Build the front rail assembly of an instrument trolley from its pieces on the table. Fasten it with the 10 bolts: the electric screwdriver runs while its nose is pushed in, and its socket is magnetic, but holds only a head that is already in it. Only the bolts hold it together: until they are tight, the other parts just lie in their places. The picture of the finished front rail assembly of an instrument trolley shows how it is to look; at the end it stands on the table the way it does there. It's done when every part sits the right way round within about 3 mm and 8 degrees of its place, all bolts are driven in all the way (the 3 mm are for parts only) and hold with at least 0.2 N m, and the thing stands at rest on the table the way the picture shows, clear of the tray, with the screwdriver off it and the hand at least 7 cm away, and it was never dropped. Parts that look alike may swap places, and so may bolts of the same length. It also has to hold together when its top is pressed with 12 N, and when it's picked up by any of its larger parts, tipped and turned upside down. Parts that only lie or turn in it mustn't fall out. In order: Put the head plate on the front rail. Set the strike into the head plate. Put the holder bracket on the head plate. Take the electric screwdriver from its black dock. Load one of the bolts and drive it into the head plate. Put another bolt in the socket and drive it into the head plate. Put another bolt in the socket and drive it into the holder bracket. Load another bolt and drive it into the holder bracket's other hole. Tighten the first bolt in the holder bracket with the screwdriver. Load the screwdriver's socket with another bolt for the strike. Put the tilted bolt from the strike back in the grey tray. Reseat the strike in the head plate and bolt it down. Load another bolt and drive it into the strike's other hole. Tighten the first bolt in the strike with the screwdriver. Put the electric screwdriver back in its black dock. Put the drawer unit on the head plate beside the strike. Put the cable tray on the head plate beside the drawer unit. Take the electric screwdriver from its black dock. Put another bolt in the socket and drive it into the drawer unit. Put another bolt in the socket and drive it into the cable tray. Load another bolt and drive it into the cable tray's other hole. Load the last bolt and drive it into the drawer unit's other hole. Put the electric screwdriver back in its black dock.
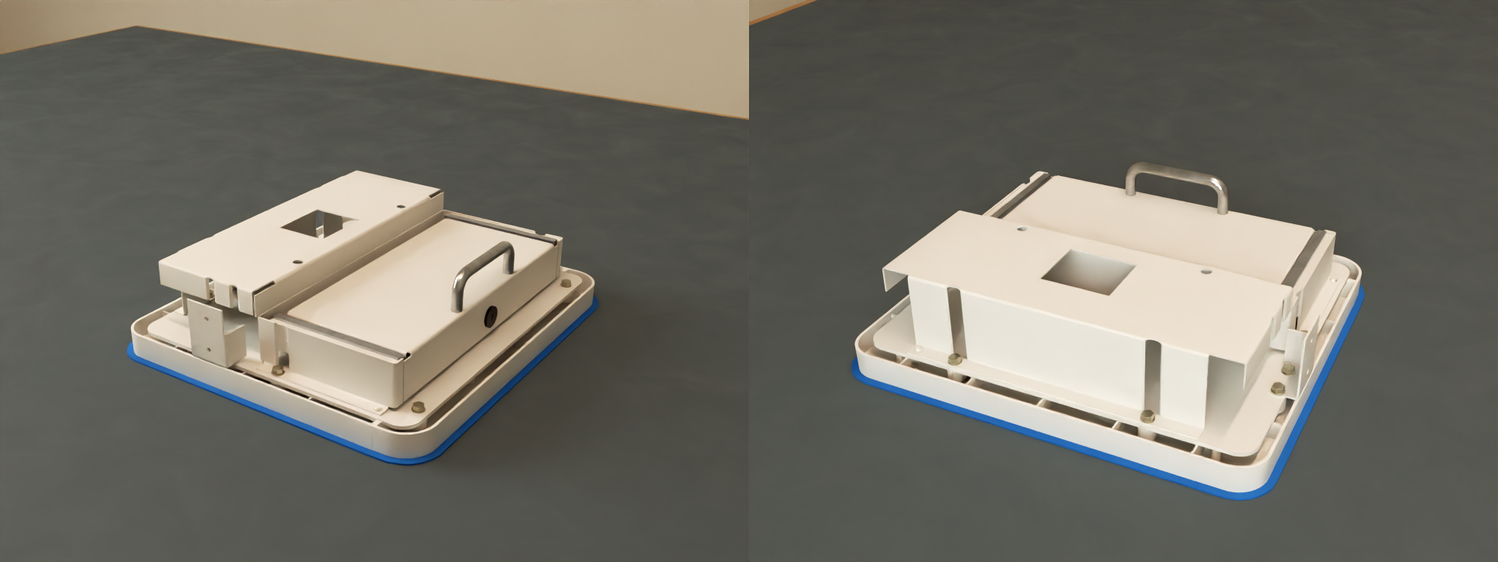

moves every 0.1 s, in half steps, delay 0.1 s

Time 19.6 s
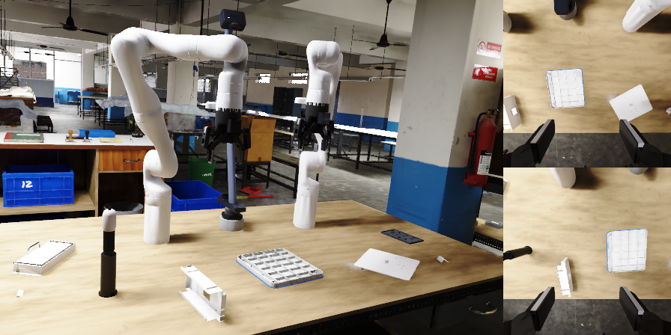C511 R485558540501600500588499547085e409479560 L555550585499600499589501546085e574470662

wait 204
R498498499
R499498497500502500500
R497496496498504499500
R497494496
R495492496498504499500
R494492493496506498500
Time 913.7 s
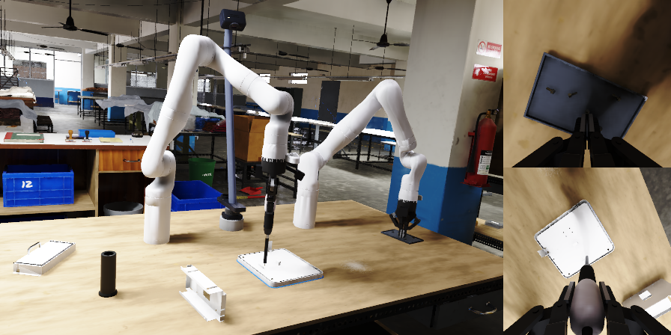C511 R521592550500600500496500400034e456477578 L672642660498600500583502444002e633495646

hold
hold
hold
hold
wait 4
Re495500491
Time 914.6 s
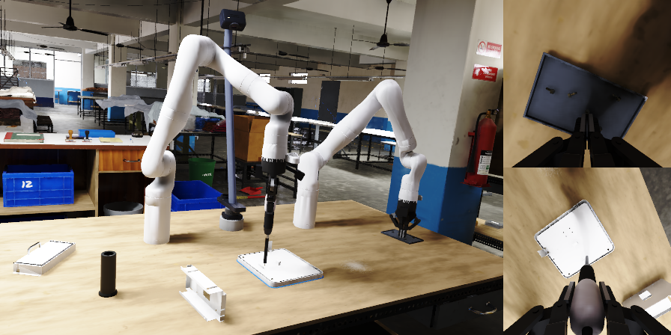C511 R521592550500600500496500400034e456477578 L672642660498600500583502444002e633495646

hold
hold
hold
hold
hold
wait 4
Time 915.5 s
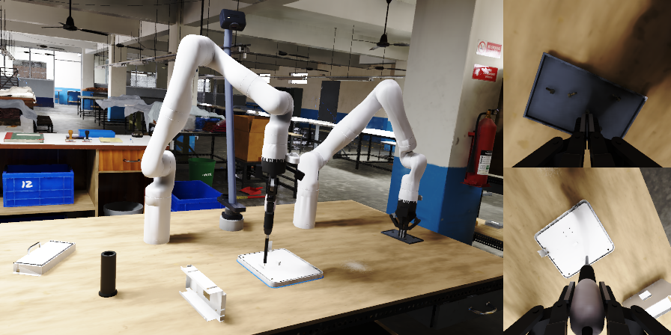C511 R521592550500600500496500400034e456477577 L672642660498600500583502444002e633495646

hold
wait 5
L500504500500500500503
hold
hold
hold
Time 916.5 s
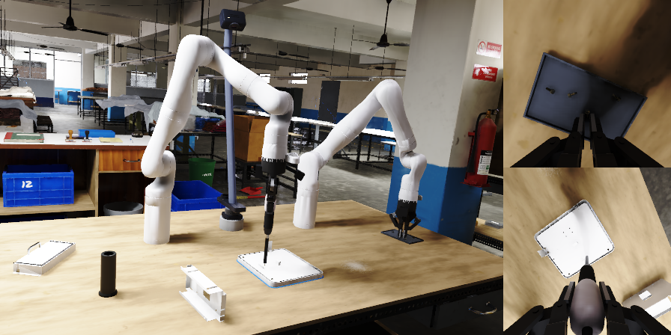C511 R521592550500600500496500400034e456477577 L672642660498600500583502445008e632495646

hold
hold
L500504500500500500495
hold
hold
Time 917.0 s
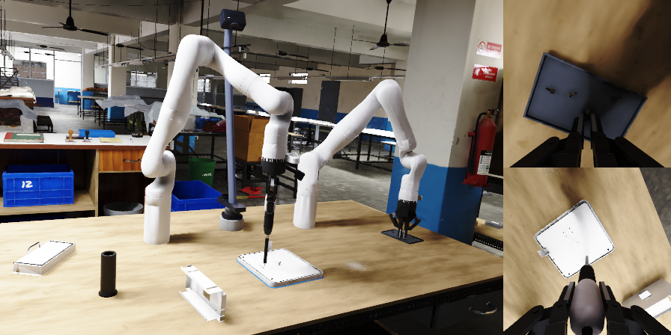C511 R521592550500600500496500400034e456477577 L672642660498600500583502445008e632495646

L500504500500500500495
L500498500
hold
L500504500500502500508
hold
L500504500500500500500
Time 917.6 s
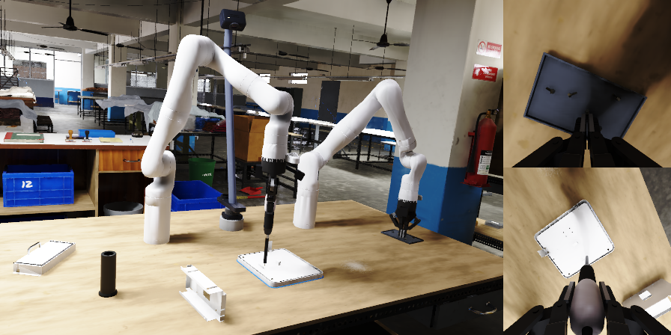C511 R521592550500600500496500400034e456477577 L672642660498600500583502444002e632495646

hold
hold
hold
hold
hold
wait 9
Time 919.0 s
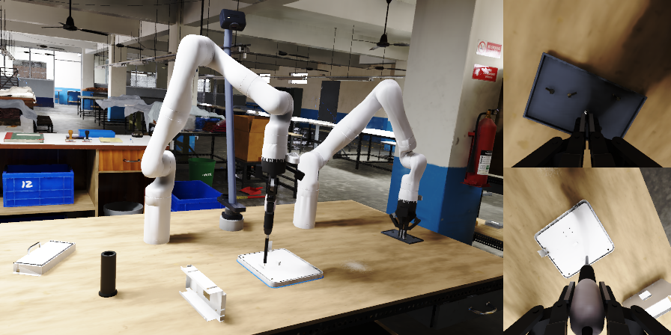C511 R521592550500600500496500400034e456477577 L672642660498600500583502444003e632495646

hold
hold
hold
hold
hold
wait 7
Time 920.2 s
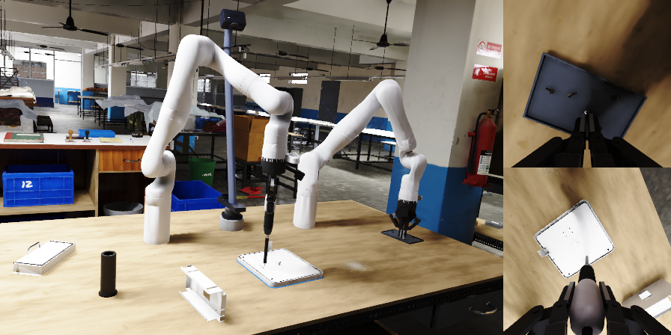C511 R521592550500600500496500400034e456477577 L672642660498600500583502444003e632495646

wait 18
R499500502
R500504504497500501500
R502508505496498500500
R503508504
R500504500
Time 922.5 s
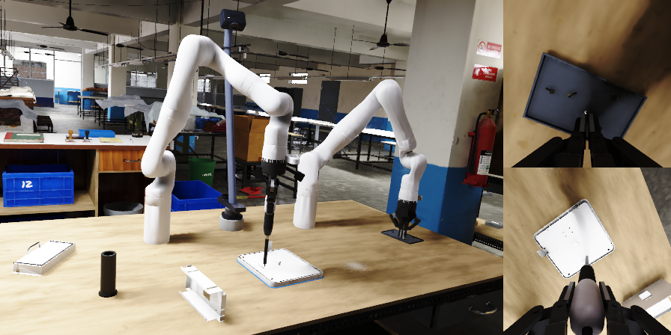C511 R521593551500600498497498400034e456477577 L672642660498600500583502444003e632495646

R500502500
R500504500
R500508500
hold
R497508501
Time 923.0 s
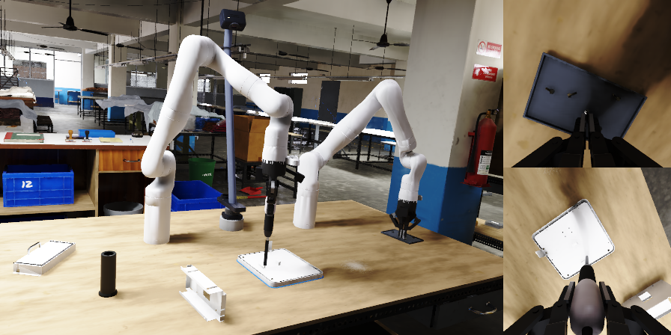C511 R521594551500600498497498400034e457477577 L672642660498600500583502444003e632495646

hold
hold
R500506500
hold
hold
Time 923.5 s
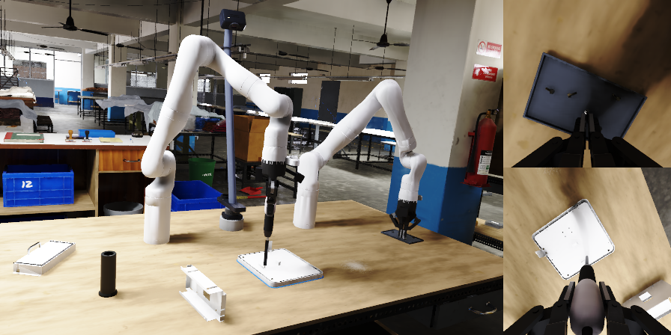C511 R521594551500600498497498400034e456477577 L672642660498600500583502444003e632495646

hold
hold
hold
hold
hold
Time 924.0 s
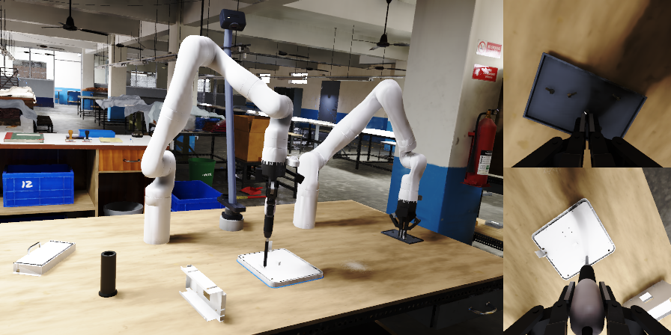C511 R521595551500600498497498400034e457477577 L672642660498600500583502444003e632495646

hold
hold
hold
hold
hold
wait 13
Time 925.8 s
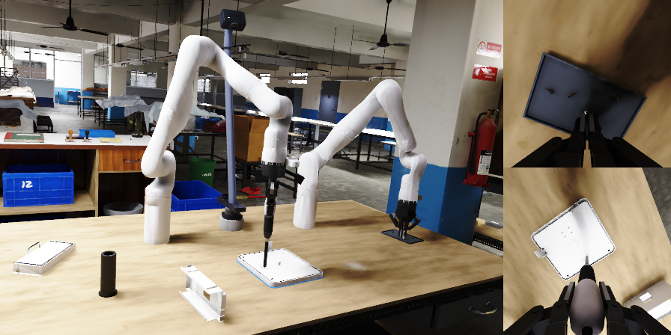C511 R521595551500600498497498400034e457477577 L672642660498600500583502444003e632495646

hold
hold
hold
hold
hold
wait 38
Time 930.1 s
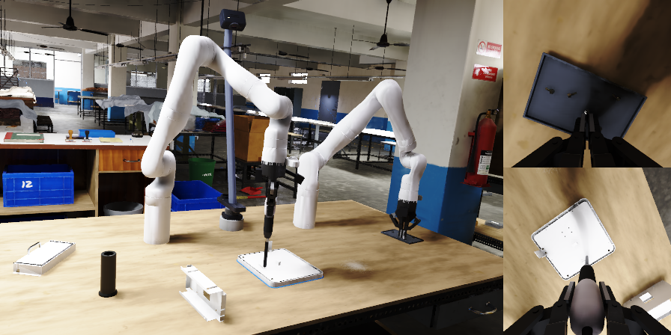C511 R521595551500600498497498400034e457477577 L672642660498600500583502444003e632495646

hold
hold
hold
hold
hold
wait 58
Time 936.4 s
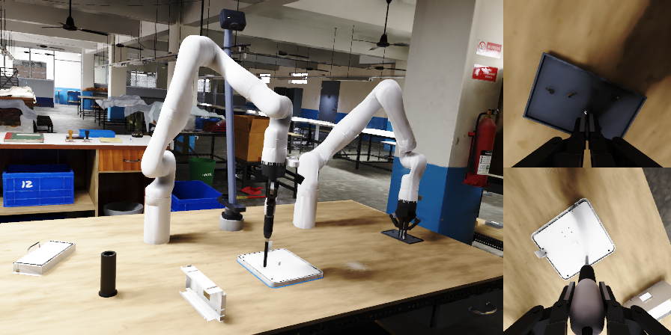C511 R521595551500600498497498400034e457477577 L672642660498600500583502444003e632495646

hold
hold
hold
hold
hold
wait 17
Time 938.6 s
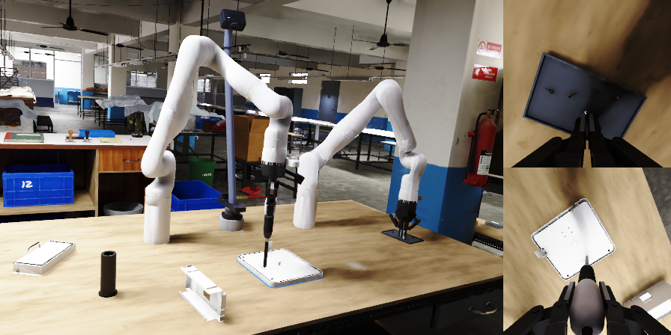C511 R521595551500600498497498400034e457477577 L672642660498600500583502444003e632495646

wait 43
R500500500
R500502500
R500504500
R500506500
R500508500
R500510500
R500510500
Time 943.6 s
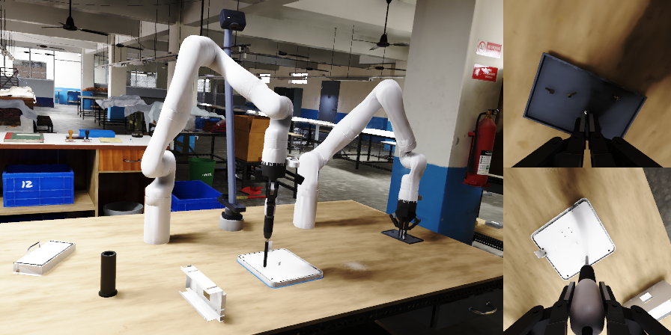C511 R521596551500600498497498400034e457477577 L672642660498600500583502444003e632495646

R499510502
R499510502
hold
hold
hold
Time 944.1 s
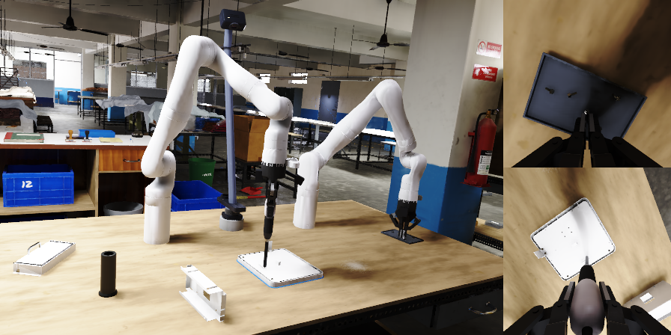C511 R521596551500600497497497400034e457477577 L672642660498600500583502444003e632495646

hold
hold
hold
hold
hold
